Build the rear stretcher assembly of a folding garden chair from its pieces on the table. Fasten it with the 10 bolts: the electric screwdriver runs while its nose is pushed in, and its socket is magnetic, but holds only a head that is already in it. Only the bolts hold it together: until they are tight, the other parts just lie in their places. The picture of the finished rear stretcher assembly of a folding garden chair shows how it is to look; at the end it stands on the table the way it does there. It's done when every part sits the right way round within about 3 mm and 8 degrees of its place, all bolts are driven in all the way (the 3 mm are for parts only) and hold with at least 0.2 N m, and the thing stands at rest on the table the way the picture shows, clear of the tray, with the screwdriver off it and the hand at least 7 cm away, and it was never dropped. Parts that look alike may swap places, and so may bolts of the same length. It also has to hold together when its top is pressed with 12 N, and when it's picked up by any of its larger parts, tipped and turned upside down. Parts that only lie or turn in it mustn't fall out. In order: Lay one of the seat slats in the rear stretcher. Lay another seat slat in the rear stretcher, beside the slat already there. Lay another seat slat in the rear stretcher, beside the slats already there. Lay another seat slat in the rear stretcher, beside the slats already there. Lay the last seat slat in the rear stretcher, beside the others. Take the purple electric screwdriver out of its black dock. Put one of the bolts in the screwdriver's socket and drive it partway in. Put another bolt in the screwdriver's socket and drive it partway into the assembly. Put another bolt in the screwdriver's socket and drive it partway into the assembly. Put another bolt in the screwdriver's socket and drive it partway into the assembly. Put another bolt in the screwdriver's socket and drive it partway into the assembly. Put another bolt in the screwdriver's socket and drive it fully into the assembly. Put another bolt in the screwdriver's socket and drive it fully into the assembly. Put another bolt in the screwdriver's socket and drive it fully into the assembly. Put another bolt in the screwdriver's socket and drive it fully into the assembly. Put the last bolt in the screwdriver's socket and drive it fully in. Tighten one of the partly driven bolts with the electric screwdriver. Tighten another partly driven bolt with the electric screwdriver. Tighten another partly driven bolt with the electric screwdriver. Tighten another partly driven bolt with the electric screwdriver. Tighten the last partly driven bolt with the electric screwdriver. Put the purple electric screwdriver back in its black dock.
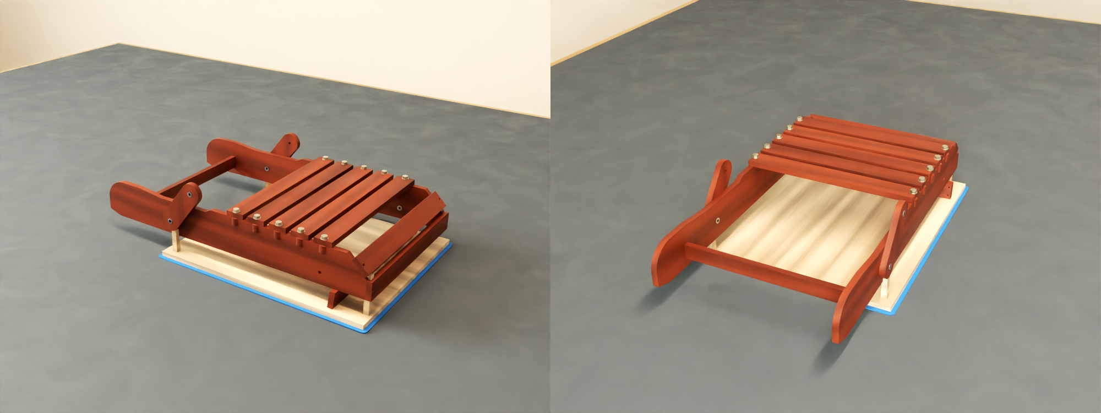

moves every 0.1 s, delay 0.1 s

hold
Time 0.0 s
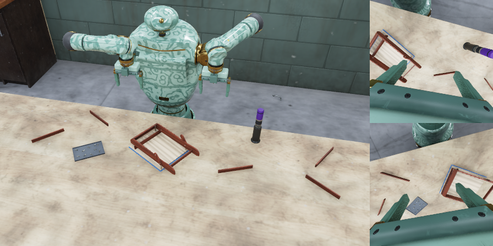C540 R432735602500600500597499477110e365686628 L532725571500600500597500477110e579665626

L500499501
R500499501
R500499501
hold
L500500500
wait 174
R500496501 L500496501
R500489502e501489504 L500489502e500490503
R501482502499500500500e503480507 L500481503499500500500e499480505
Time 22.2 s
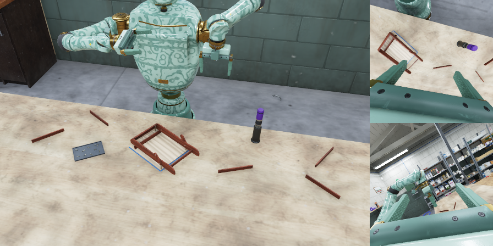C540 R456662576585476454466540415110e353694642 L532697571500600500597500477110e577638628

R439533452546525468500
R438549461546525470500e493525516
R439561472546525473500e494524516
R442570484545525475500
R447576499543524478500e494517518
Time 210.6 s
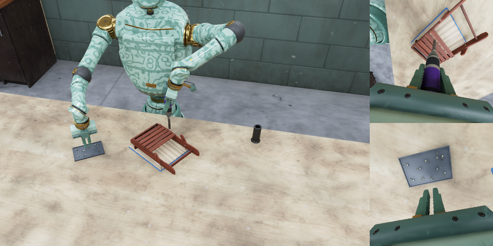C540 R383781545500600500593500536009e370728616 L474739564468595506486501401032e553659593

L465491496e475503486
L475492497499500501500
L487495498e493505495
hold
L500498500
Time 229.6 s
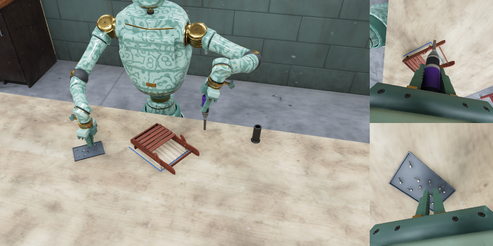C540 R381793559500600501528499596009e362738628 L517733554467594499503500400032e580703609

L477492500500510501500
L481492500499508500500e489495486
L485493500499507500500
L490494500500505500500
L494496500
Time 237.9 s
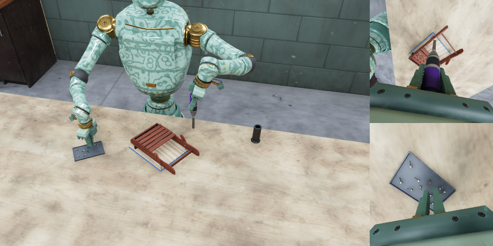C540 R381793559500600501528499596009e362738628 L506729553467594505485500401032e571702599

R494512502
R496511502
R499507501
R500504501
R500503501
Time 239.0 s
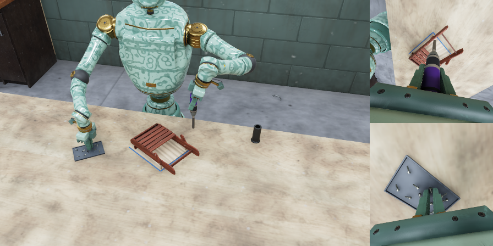C540 R379800559500600501529499596009e362739629 L506729553467594505485500401032e571702599

hold
R500501501500500500495
hold
L500498500
hold
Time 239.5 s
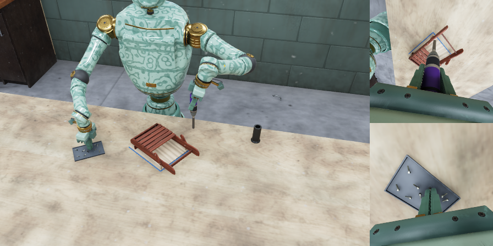C540 R379800559500600501529499596002e362739629 L506729553467594505485500401032e571702599

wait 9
R500498501500501500500 L497499501
R500486501 L487501504500500502500
R500475501500505498500 L475502506500500504500
R503478504500519493500 L464504508501500506500
R506487506501533489500 L456506510501500507500
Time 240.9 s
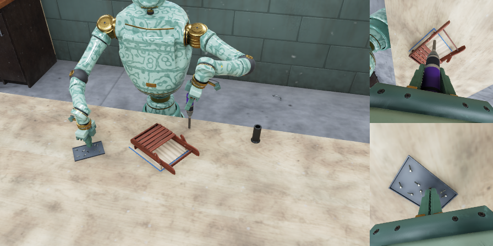C540 R379794559501600500532500595002e360738629 L500730554464593505485500401032e569703597

R507494508503539488500 L452507511501500507500
R507495508504540487500 L451506512501500508500
R507496509506540486500 L452506513501500508500
R507496509508540486500 L453505513501499508500
R508496509510540485500 L453505512501500508500
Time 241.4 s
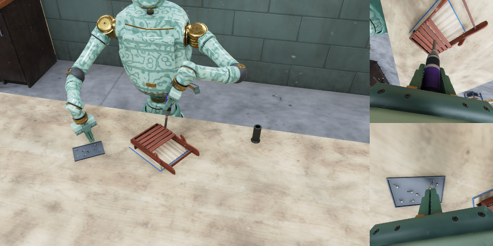C540 R383790564523597497584482551002e355739635 L474734560452587507485500401032e559711591

R509495508511539485500 L453505510501500508500
R508495509513538485500 L453507511501500507500
R508494509515537485500 L453507512500500507500
R507494509517536485500 L453507512501499508500
R507494508519535484500 L453507512501499508500
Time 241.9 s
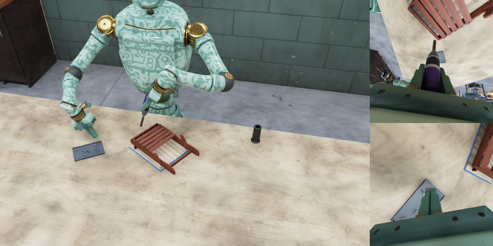C540 R388788568545589493586455476002e350741643 L448738566441580509485500401032e544719586

R508495508521534484500 L453506512501500508500
R508495508522533484500e497503512 L453505511501500508500
R508494508523532484500 L453505510501500507500
R507493508525530483500 L456505510500500507500e465517504
R506494509526529483500 L466504508500499506500
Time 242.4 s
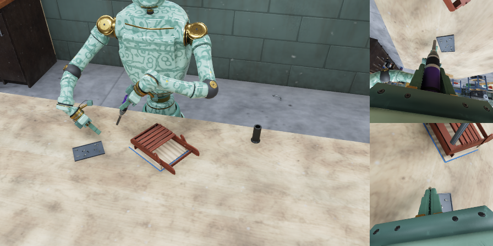C540 R392784572565576490536459416002e347742649 L422741571430571511485500401032e526728585

R506494508526526484500 L478503505
R507493507522521487500 L490500503500500502500
R506493506517515490500
R507491503509508494500 L501499501
R506489501503502498500
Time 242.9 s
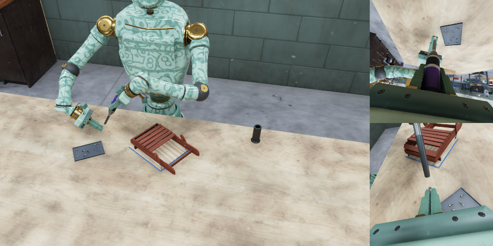C540 R395781576577562488490494401002e344742654 L411743574426567511485499401032e517732586

R504493501
hold
R501499500
R500499500
hold
hold
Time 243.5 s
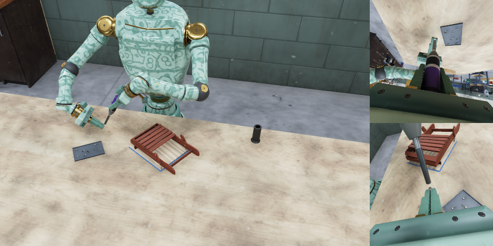C540 R397778576579560488485500401002e343741653 L412743574426566511485499401032e517732586

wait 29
R501498500
R502496500
R503495500
R503494500
R502495500
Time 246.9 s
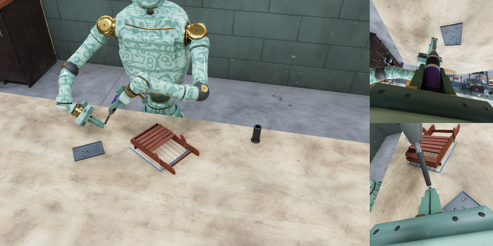C540 R398776576579560488486500401002e343740653 L412743574426566511485499401032e517732586

R501496499
R501498499
R502499500
R502499501
R502499502
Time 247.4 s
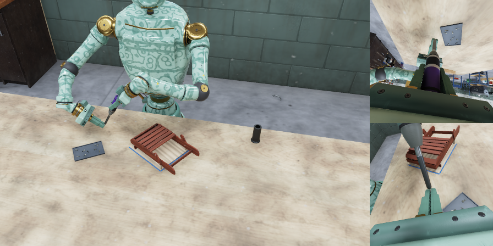C540 R399775575579560489486500401002e343740653 L412743574426567510485499401032e517732586

R501499502
R499498502
R499498501
R500499500
R500499499
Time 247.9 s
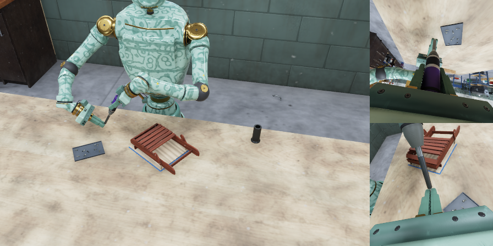C540 R399775576579560488485500401002e343740653 L412743574426566511485500401032e517732586

R501499499
R502498500
R503496500
R503494500
R505492500
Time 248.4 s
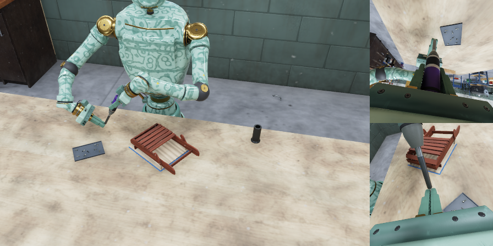C540 R399775575579561489485500401002e343740653 L412743574426567510485499401032e518732586

R505492500
hold
hold
R502496500
R501497500
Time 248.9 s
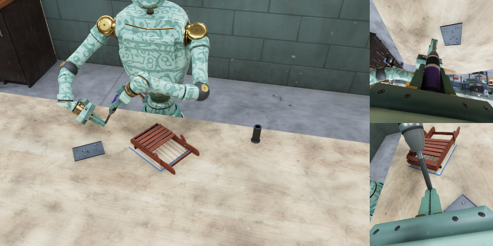C540 R400773575578561488485500401002e342739652 L412742574426567510486499401032e518732586

R500500500
R499502500
R499502501
R499501501
hold
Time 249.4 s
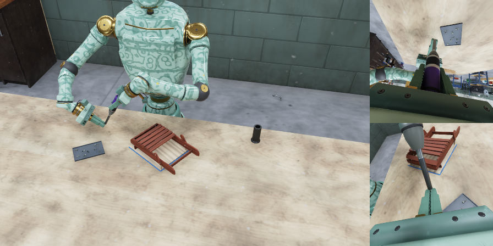C540 R399775575579560489486500401002e343740653 L412743574426567510485499401032e518732586

hold
hold
hold
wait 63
R501500501500500500515
R501500501500500500508
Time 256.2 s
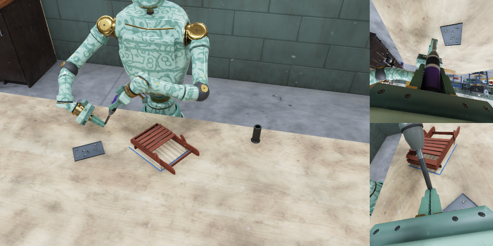C540 R399775575579560488486500401002e343740653 L412743574426566510485499401032e517732586

hold
hold
R497498500
R488492501500500501500
R479492498498498507500
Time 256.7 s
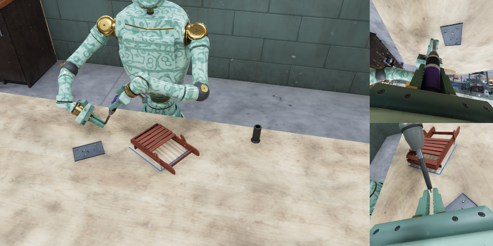C540 R398774575579560489486500401010e342740653 L412743574426566511485499401032e517732586

R473506487495493519500
R470521476494488530500 L504499500500500499500
R468529470494485536500e517490462 L516499498500500497500
R466531469495483538500 L529498497499500495500
R466529471497482537500 L541498497499500492500
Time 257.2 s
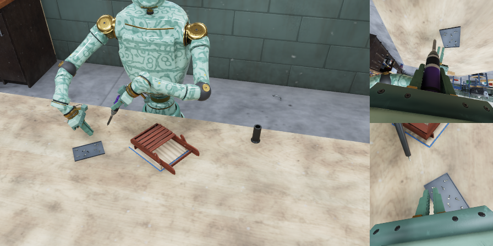C540 R384781567552585493504490401010e344733642 L414743573428568510486500401032e520731586

R469525473499483534500 L548498497499500490500
R476518478500487527500 L550498497498500490500
R484511485500491519500 L550498498498501489500
R492505493500495510500 L551497499499501489500
L553496498499500489500e535482506
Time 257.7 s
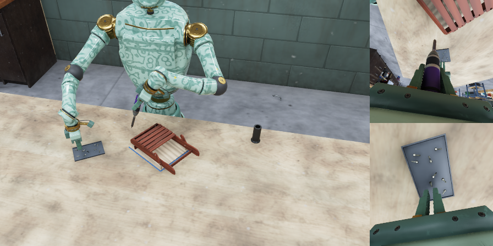C540 R370793554503600500534499406010e358729625 L439743572440580508486499401032e538723585

L554496497499500489500
L553496497498500489500
L553497497498500489500
L550498498499501490500
L541500498499501492500
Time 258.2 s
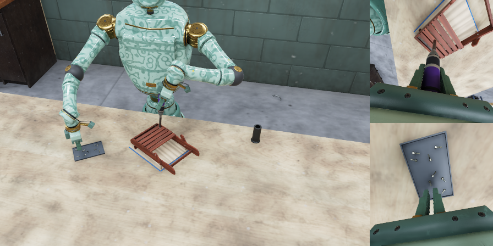C540 R369793553500600500536500407010e359729624 L471741570459591505486499401032e557713590

L529503498499500494500
L514508499
L505511500
hold
hold
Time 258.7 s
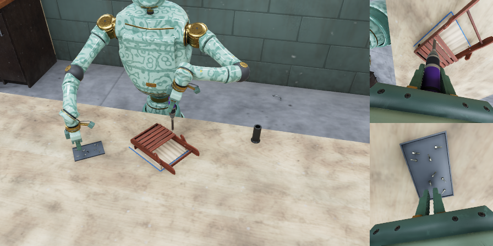C540 R369794553500600500536500407010e359729624 L481745569466594505485500401032e564710595

L500499501
hold
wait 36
L501499500
L503501499
L505504498
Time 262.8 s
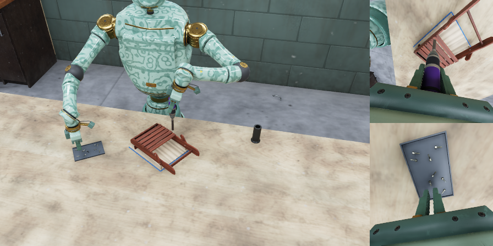C540 R369793553500600500536500407010e359729624 L481745569466594505485500401032e564711595

L504505499
L502504500
L500503500
L500502500
L500501500
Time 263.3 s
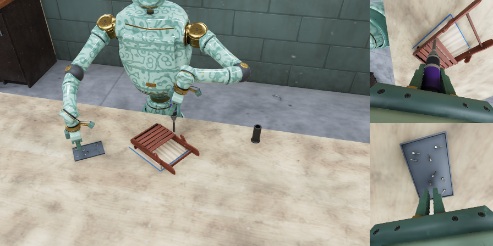C540 R369793553500600500536500407010e359729624 L483748568466594505485500401032e565712596

L500500500
hold
L500499501
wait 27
L500499501
L500500501
L500500502
L501501502
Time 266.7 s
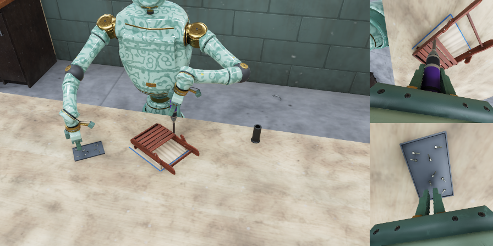C540 R369793553500600500536500407010e359729624 L482749568465594505485500401032e565712596

L501501502
L501502501
L501503500501500499500
hold
L500498501500500500500
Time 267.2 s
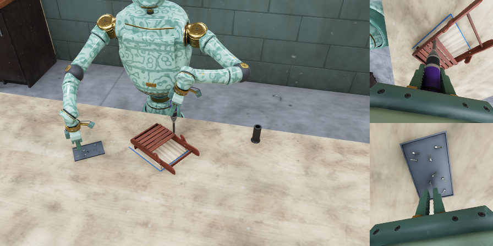C540 R369793553500600500536500407010e359729624 L483749568465594504486499401032e566713597

hold
hold
hold
hold
hold
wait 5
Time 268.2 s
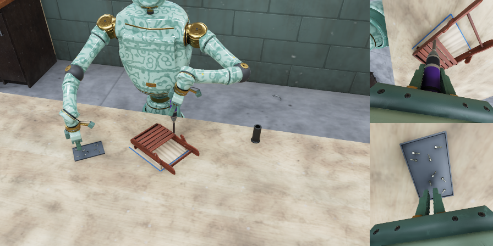C540 R369793553500600500536500407010e359729624 L483749568465594505486499401032e566712597

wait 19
L500499501
L500500502
L501501502
hold
L501500501
L501500500
L501499501
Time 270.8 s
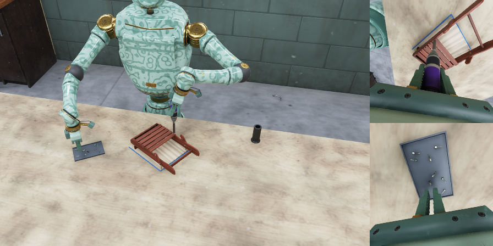C540 R369793553500600500536500407010e359729624 L483750569465594504486499401032e566713597

L500499502
L499499502
L499499501
L499499499
L500499499
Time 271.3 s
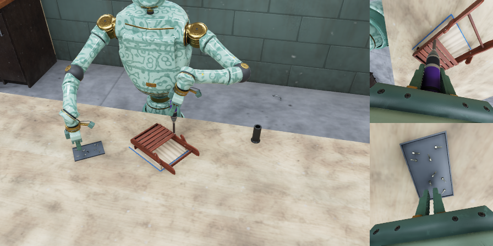C540 R369793553500600500536500407010e359729624 L483750569465594504486499401032e566713597

hold
L501499501
L501500501499500500500
hold
hold
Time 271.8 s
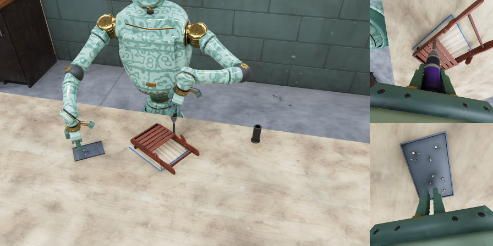C540 R369793553500600500536500407010e359729624 L483750569465594505486499401032e566713597

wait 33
L501500501
hold
hold
L499500501
hold
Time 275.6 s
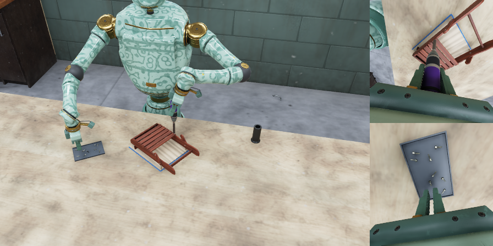C540 R369793553500600500536500407010e359729624 L483750569465593504486499401032e566713597

L499500500
L500500499
L501500499
L502500500
L501501501
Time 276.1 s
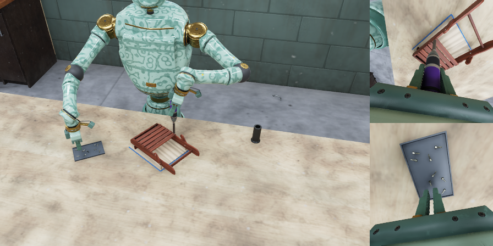C540 R369793553500600500536500407010e359729624 L483750569465594505486499401032e566713597

hold
hold
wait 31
L501500501
L501500502
L499500502
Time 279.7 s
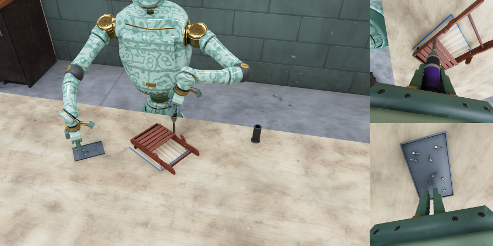C540 R369793553500600500536500407010e359729624 L483750569465593504486499401032e566713597

L498500501
L499500499
L501500499
hold
L502500501
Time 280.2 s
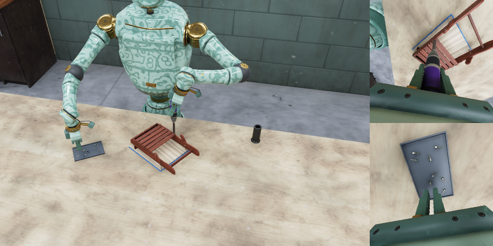C540 R369793553500600500536500407010e359729624 L483750569465594504486499401032e566713597

L501500501
L500501501
hold
hold
hold
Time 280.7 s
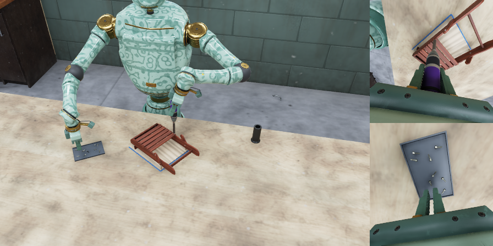C540 R369793553500600500536500407010e359729624 L483750569465594504486499401032e566713597

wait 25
L500502500
L500504501
L500505501
hold
L500503500
hold
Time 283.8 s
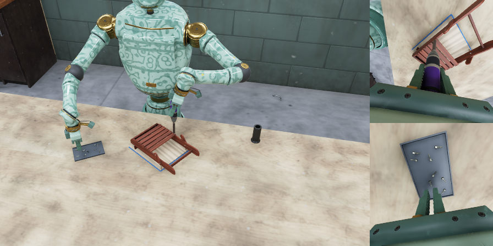C540 R369793554500600500536500407010e359729624 L483751569465594504486498401032e566713597

L500504500
hold
hold
hold
hold
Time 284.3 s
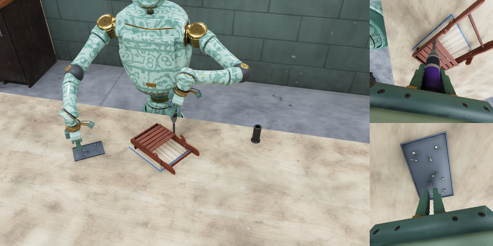C540 R369793554500600500536500407010e359729624 L483751569465594504486499401032e566713597

hold
hold
hold
hold
L500504501
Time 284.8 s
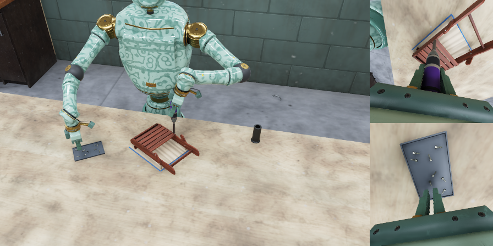C540 R369793554500600500536500407010e359729624 L483751569465594504486499401032e566713597

hold
hold
L501502501
L501500500
L501498500
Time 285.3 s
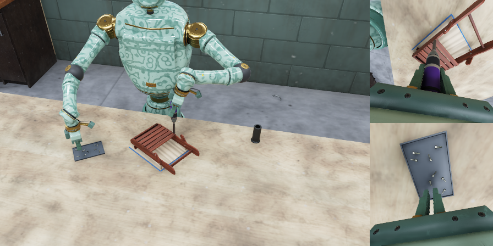C540 R369793553500600500536500407010e359729624 L483751569465593504486499401032e566713598

L501498500500497500500
L500498499500495500500
L500496500500496499500
L500493500500499499500
L501494501500503500500
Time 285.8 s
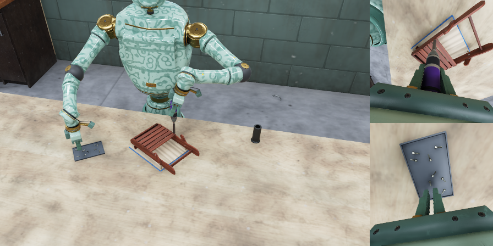C540 R369793553500600500536500407010e359729624 L483750569465594502491499400032e567713597

L500497501500505500500
L500499501500504500500
hold
hold
hold
hold
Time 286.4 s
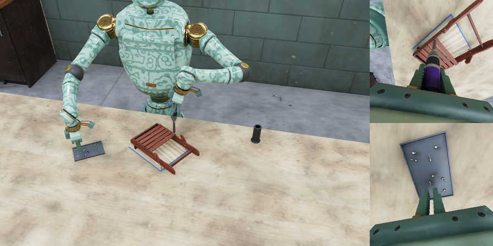C540 R369793553500600500536500407010e359729624 L483749569465594504485499401032e566712597

hold
L500493501
L501481501
L501474501
L500477501
L499485501
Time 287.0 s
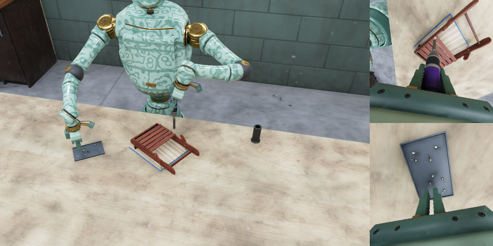C540 R369793553500600500536500407010e359729624 L483742569465594504485499401032e566709596

hold
hold
hold
hold
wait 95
R502503501500496500500
